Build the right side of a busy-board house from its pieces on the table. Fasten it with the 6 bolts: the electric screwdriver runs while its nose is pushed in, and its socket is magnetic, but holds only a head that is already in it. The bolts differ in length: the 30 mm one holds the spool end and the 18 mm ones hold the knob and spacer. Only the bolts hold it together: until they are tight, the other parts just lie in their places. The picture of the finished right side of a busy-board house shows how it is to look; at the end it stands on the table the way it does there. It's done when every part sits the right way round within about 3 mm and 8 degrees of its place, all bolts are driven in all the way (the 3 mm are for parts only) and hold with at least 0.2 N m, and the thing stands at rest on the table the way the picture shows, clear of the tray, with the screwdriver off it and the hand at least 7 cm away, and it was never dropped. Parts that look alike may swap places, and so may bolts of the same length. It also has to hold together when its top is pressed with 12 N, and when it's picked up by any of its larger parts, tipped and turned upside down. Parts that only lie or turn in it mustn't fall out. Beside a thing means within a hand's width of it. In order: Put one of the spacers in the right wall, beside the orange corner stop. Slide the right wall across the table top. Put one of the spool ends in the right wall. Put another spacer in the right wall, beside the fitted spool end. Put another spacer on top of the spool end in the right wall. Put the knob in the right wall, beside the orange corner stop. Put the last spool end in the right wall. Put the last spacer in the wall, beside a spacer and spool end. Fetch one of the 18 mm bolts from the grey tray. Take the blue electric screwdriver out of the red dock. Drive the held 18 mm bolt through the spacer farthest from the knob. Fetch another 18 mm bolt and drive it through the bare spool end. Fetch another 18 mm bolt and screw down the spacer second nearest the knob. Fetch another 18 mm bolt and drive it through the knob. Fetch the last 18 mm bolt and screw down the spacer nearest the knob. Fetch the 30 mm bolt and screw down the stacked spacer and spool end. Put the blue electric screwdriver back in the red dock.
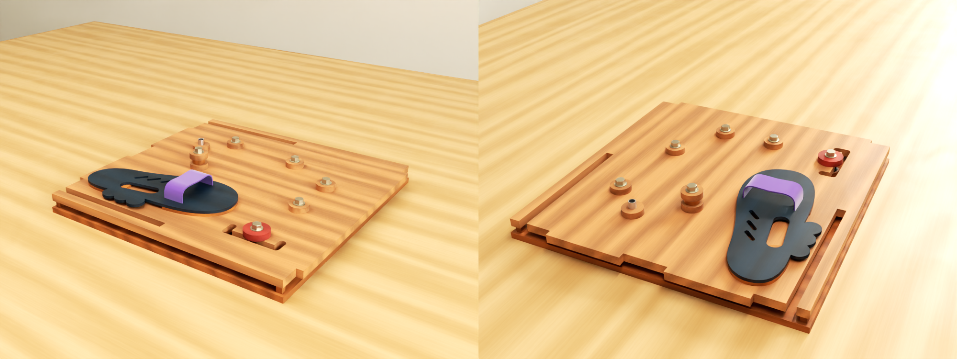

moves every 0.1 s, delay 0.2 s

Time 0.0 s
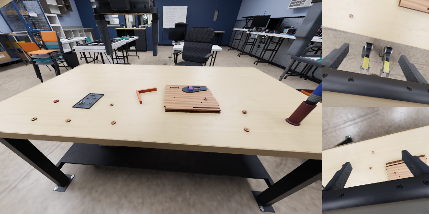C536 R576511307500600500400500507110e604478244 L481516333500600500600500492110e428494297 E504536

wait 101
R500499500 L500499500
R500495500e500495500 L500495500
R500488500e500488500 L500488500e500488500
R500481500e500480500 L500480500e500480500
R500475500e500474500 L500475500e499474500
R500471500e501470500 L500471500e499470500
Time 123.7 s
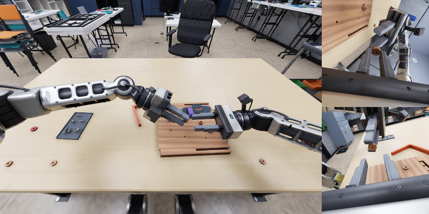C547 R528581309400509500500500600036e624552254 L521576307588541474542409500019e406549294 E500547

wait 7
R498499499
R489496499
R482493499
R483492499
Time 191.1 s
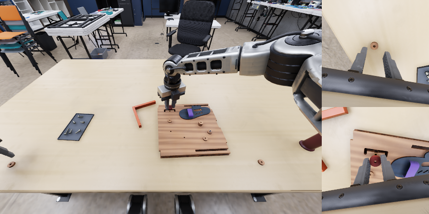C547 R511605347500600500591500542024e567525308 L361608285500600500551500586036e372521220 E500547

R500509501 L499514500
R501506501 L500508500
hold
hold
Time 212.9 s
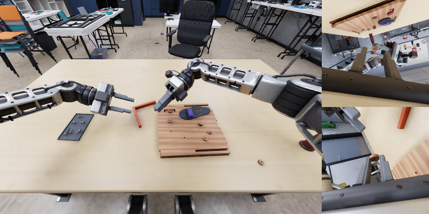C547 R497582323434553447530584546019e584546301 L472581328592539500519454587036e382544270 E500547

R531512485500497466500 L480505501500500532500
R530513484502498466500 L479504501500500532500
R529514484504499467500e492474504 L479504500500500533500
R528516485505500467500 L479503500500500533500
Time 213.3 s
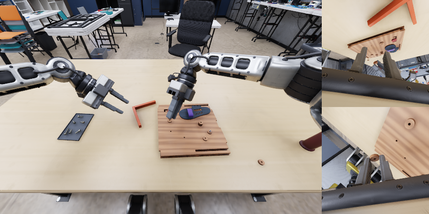C547 R511587317469577444565560547019e584534303 L463583328564577500538468587036e382531273 E500547

R525519487507500468500 L479500500500500532500
R522521489508500470500 L479500500500500530500
R516519492507500477500 L482497500500500524500
R510518495505500486500 L486497500500500517500
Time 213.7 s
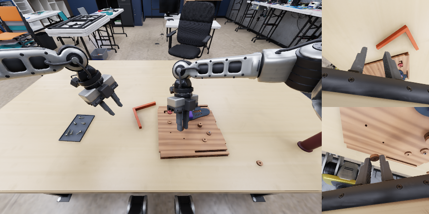C547 R523597311509587452584519550019e579527305 L454586328521598500549490587036e388522281 E500547

R504512498502500493500 L491498500500500509500
R501505499
hold
hold
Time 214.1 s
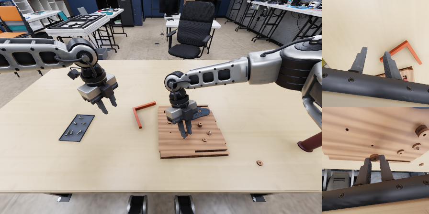C547 R526603309526587457586500551019e573527306 L449585328500600500550500587036e392518285 E500547

hold
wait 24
R500504500
R499511500
R499515500
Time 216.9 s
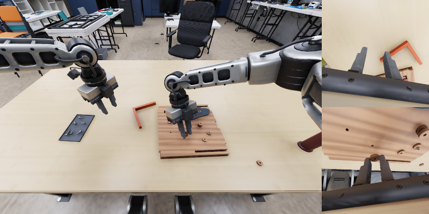C547 R526603309525587457586500551019e573527307 L449585328500600500550500587036e392518285 E500547

R500515501
R500513500
R499510500
R499506500501500500517
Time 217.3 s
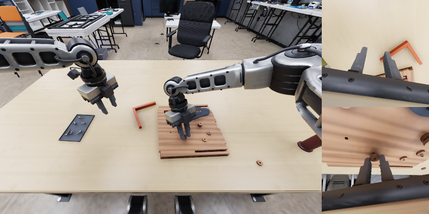C547 R526609310525587457586500551019e572530307 L449585328500600500550500587036e392518285 E500547

hold
hold
hold
hold
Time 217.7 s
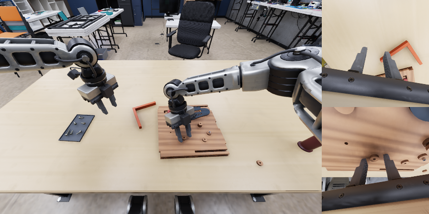C547 R526611310525587458586500551036e571532307 L449585328500600500550500587036e393518285 E500547

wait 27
R501498499
R505489498
R512481496501500501500
R526481492505500503500
R540486487508500505500
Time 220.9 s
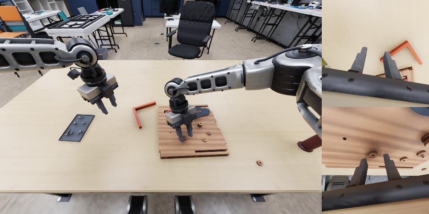C547 R527608309525587458586500551036e573530307 L449585328500600500550500587036e393518285 E500547

R548490483509501505500
R550493482509500505500
R551496483510500506500
R551498483510500506500e556495447
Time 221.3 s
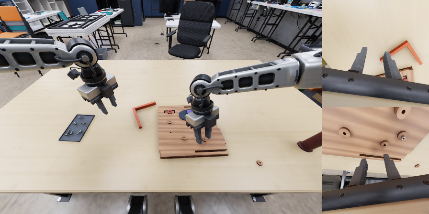C547 R544602303519593468586500550036e592523299 L449585328501600500550500587036e392518285 E500547

R551499483509500506500
R550500484509500506500
R549502484510500505500
R549504484510500505500
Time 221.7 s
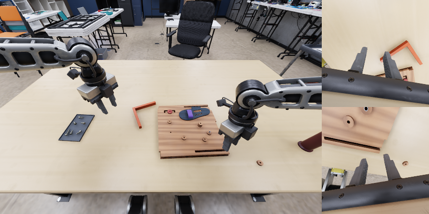C547 R566601296510598482586501551036e617521276 L449585328501600500550500587036e393518285 E500547

R549506484509500505500
R546508486508500504500
R535509489505500502500
R522509493502501501500
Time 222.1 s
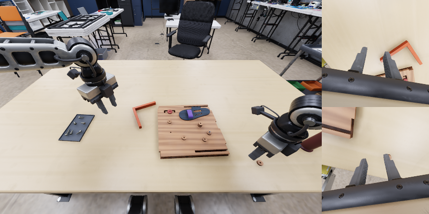C547 R587603290501600497586500551036e630530241 L449585328501600500550500587036e392518285 E500547

R510505497
hold
R500500500
hold
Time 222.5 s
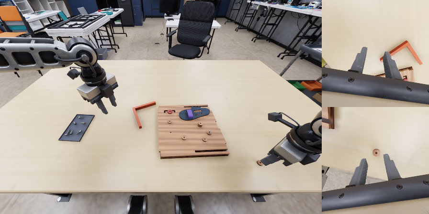C547 R595606287500600500586500550036e630535226 L449585328500600500550500587036e392518285 E500547

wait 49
R500504500 L496500500500499500500
R500512499 L487500501500497500500
R501519499e501493507 L477500501500494500500
R501521500 L468500501500489500500
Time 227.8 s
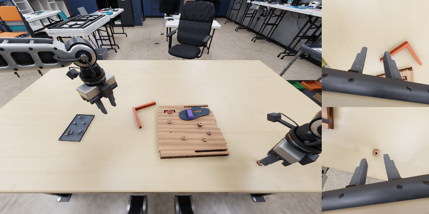C547 R595607287500600500586500550036e630535226 L448585328500600500549500587036e392518285 E500547

R501519500 L462501500500486500540
R501515500 L456503500500484500540
R501509501501499500478 L453503500500484500540
L454504499500483501539
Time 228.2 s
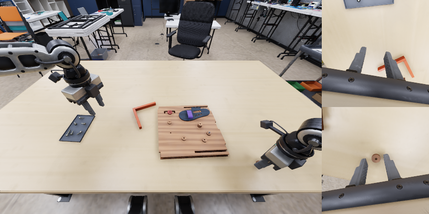C547 R595617287500600500586500550036e630534230 L434586328501600500534500594056e386520278 E500547

R500500500500500500500 L457505499500484501500
L459507499500485500500
L465509500500487500500
R500500500500500500494 L477511500500492500500
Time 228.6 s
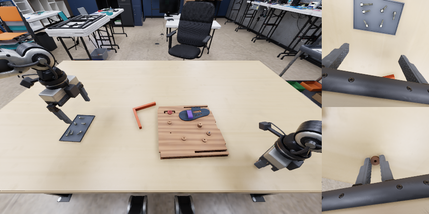C547 R595618287500600500586500551019e630533231 L415588328500600500510500599110e379523267 E500547

L488510500500497501500
L495505500500499501500
hold
hold
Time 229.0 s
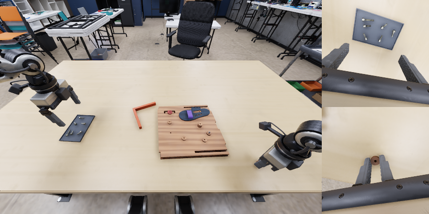C547 R595618287500600500586500551019e631533231 L406592328500600500500500600110e377525263 E500547

hold
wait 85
R499497501 L499502502500501500460
R496487502 L496508506500504500460
R488479505 L494515509500508500460
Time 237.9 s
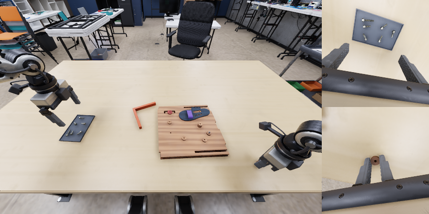C547 R595618287500600500586500551019e630533231 L406592328500600500500500600110e377525263 E500547

R471476509 L493524510500512500460
R458476514 L494529510500514500460
R451480517 L496527506500512500486
R450484518 L498519503500508500500
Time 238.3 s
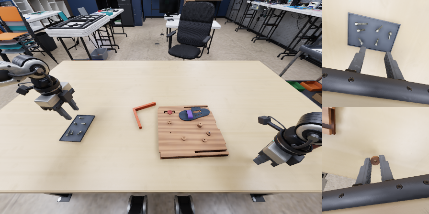C547 R589611289500600501586500551019e631532235 L404598331500600500511500599029e378526266 E500547

R449489519 L499509501
R448492520
R446493520
R445493519
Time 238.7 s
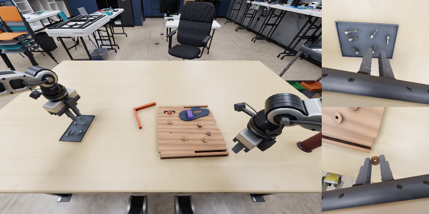C547 R568603297500600500586500551019e626527260 L403607333500600500523500597015e379529269 E500547

R444494519
R444497519
R446499520e452497542
R447501521
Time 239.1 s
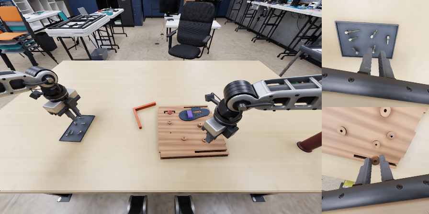C547 R545601305500600500586500551019e610524285 L403606333500600500523500597015e379529269 E500547

R448502520
R452505517
R464508514
R478510510
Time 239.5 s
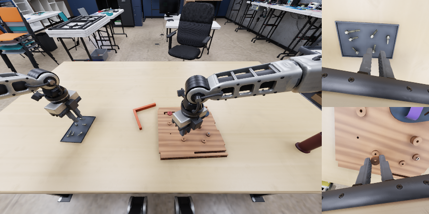C547 R522603313500600500586500551019e589526301 L403608333500600500523500597015e379530269 E500547

R490506506
hold
hold
hold
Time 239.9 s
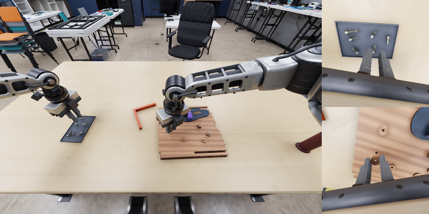C547 R511606317500600500586500551019e578529305 L403608333500600500523500597015e379530269 E500547

hold
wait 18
R501506500 L501506499
R502515501 L501515498
R502519502 L501521498
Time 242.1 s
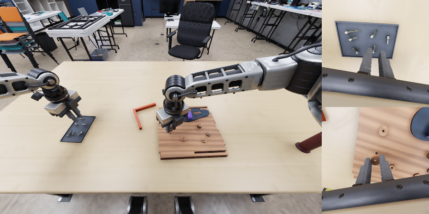C547 R511606317500600500586500551019e579529305 L403608333500600500523500597015e379530269 E500547

R502517501 L502520499
R501513500 L502516500
R501510500 L501512500
R500506500 L500508499
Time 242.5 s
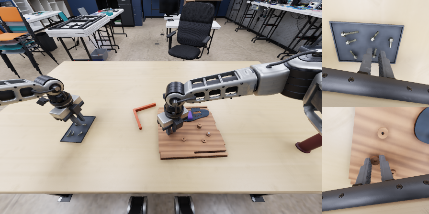C547 R511612318500600500586500551019e578533305 L403616332500600500523500597015e380532270 E500547

R500502500
hold
R500501500500500500517 L500500500500500500485
hold
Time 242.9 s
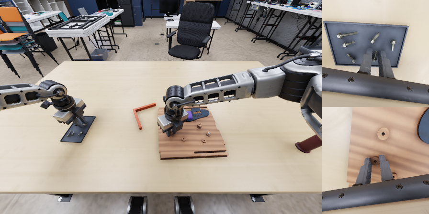C547 R511615318500600500586500551019e578534305 L403619332500600500523500597015e381533271 E500547

hold
hold
hold
hold
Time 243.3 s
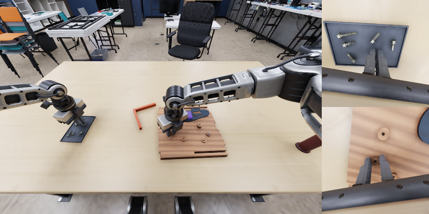C547 R511615318500600500586500551019e578534305 L403619332500600500523500597004e381533271 E500547

hold
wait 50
R502497500 L500496501
R504486500 L501486502500500499500
R510474499 L510478504499501496500
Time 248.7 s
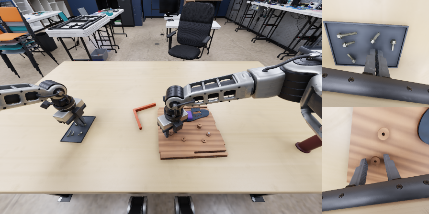C547 R511615318500600500586500551036e578534305 L403619332500600500523500597004e381533271 E500547

R521465498 L527475505495502489500
R532463497 L543479505492502482500
R539465496 L553483506491503477500
R542468495 L557488505491503475500
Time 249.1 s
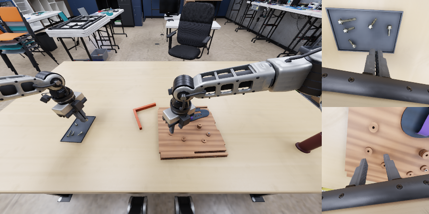C547 R518603317500600501586500551036e584529303 L411610334511599495525502597004e381532272 E500547

R545471495e540483471 L558491505490503474500e518510522
R547473494 L558492505490503474500
R547474494 L558493505491502474500
R547475495500500500520 L559494503492502474500
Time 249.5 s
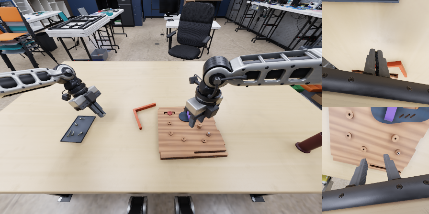C547 R536590315499600501586500551036e601521293 L435605336545587481530505595004e387535280 E500547

R547477496 L559494501492502474500
R548479497 L559494499492502474500
R549480496499500499500 L558494498492501473500
R551481495 L555494496492501474500
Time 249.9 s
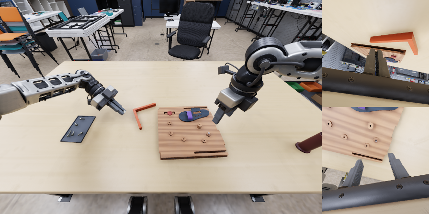C547 R557580313499600501586500551056e617519276 L460602337573561469535505593004e397544289 E500547

R553483494 L552495494493501476500e529527508
R554485493 L546496492494501480500
R552486493 L535498492496500488500
R550486494 L521499494499500495500
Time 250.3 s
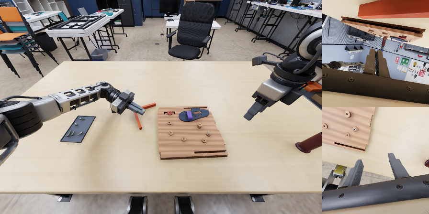C547 R579571311499600501586500551056e626521259 L483600336589527463538501592004e410557293 E500547

R551486494 L509500496500500498500
R553487494
R554489495
R553491496
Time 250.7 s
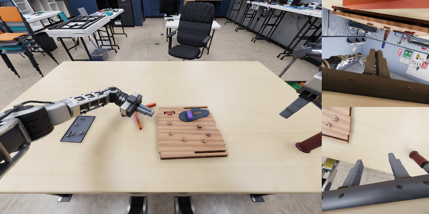C547 R601565308500600501586500551056e630526245 L491599333591518462539500592004e414561294 E500547

R553492496
R553493496
R554495496
R554497496
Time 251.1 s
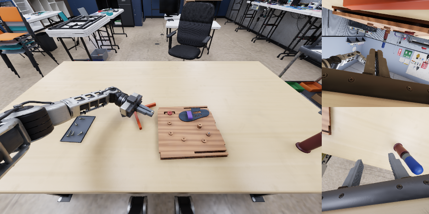C547 R624561306500600501586500551056e631528238 L491599333591518462539500592004e414561293 E500547

R552500497
R545503497
R534505498
R521505499
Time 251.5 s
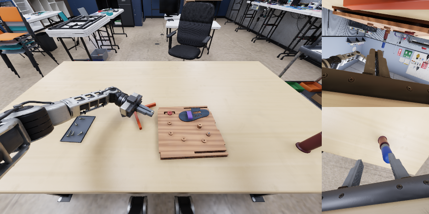C547 R646560305499600500586500551056e631528238 L491599333591518462539500592004e414561293 E500547

R509503500
hold
R500500501
hold
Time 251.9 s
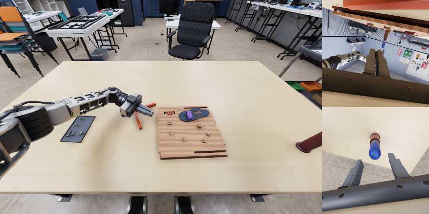C547 R654562304500600500586500551056e630528239 L491599333591518462539500592004e414561293 E500547

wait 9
R500502500
R500510501
R500520501
R499531500
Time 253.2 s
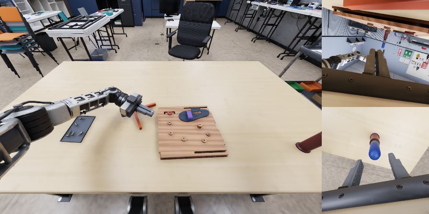C547 R654562304501600501586499551056e630528239 L491599333591518462539500592004e414561293 E500547

R498538498
R499538498
R500534499
R500526500500500501500
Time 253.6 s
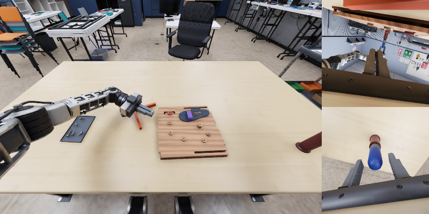C547 R653574304501600500586499551056e631529236 L491599333591518462539500592004e414561293 E500547

R500517500
R500509500500500500500
hold
hold
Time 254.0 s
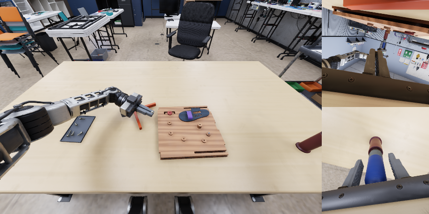C547 R653586304500600500586500551056e631530236 L491599333591518462539500592004e414561293 E500547

R500499500500500500460
R500499500500500500460
R500500500500500500460
R499500499500500500490
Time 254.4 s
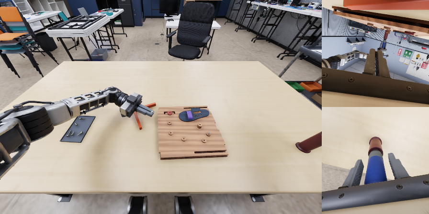C547 R653587304500600500586500551042e631530235 L491599333591518462539500592004e414561293 E500547

R499500499500500500490
R499500499500500500490
L500500500
hold
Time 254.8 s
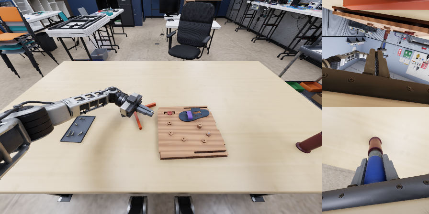C547 R653587304501600500586499551032e631530235 L491599333591518462539500592004e414561293 E500547

R500500500499500501500
hold
hold
R499500499
